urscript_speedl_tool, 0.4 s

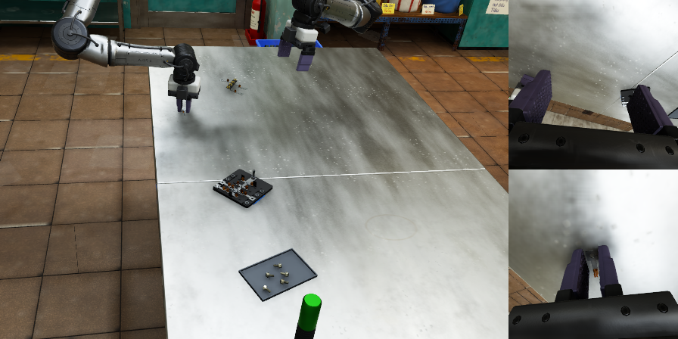R -152 853 1517, 0 99 10, 100 0 -6, 16. L 171 631 1448, -13 99 -7, 48 0 -88, 94. Base. Camera 867, 5 58 81, 100 -9 0

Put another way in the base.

speedl(in_tool([0.005, 0.000, -0.016, 0.00, 0.00, 0.00]), a=5) # right
rq_move(212) # right
speedl(in_tool([0.000, 0.000, 0.000, 0.00, 0.00, 0.00]), a=5) # left
rq_move(0) # left
set_base([0.000, 0.000, 0.000])
